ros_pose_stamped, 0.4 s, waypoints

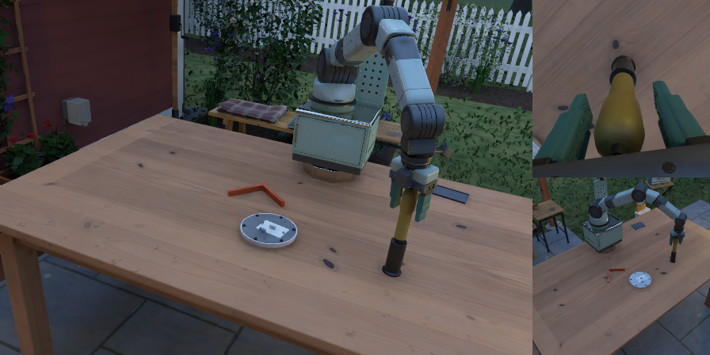R 502 301 183, -11 6 -99, 50 87 0, 62. Camera 1514 310 696, -84 -31 -44, -38 92 8
pose: {position: {x: 0.5019, y: 0.3010, z: 0.1835}, orientation: {x: -0.257, y: -0.964, z: -0.017, w: 0.059}}
gripper: {position: 0.0617}

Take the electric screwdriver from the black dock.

pose: {position: {x: 0.5018, y: 0.3011, z: 0.2832}, orientation: {x: -0.257, y: -0.964, z: -0.017, w: 0.059}}
